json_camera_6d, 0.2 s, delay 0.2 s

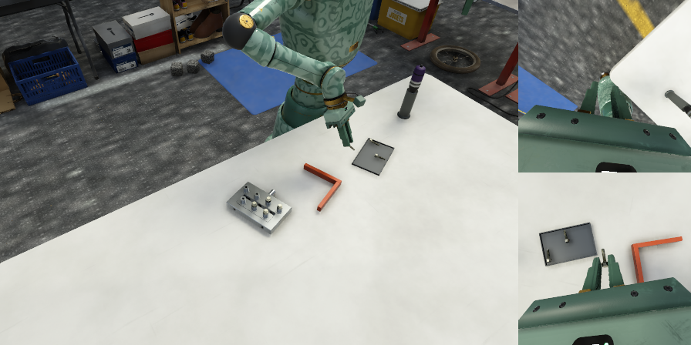R 276 -98 1181, 35 84 41, -55 54 -64, 13. L 784 -618 1438, 0 67 74, -41 68 -61, 24. Base. Camera 911, 0 -67 -74
{"right": {"position": [0.276, -0.098, 1.181], "rotation": [0.762, 0.000, -0.648, -0.547, 0.537, -0.642], "gripper": 0.013}, "left": {"position": [0.784, -0.618, 1.438], "rotation": [0.912, 0.306, -0.275, -0.411, 0.677, -0.611], "gripper": 0.024}, "base": [0.000, 0.000, 0.000]}

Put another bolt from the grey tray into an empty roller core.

{"right": {"position": [0.208, -0.079, 1.141], "rotation": [0.891, 0.159, -0.424, -0.440, 0.532, -0.724], "gripper": 0.000}, "left": {"position": [0.784, -0.618, 1.438], "rotation": [0.912, 0.306, -0.274, -0.411, 0.677, -0.611], "gripper": 0.024}, "base": [0.000, 0.000, 0.000]}
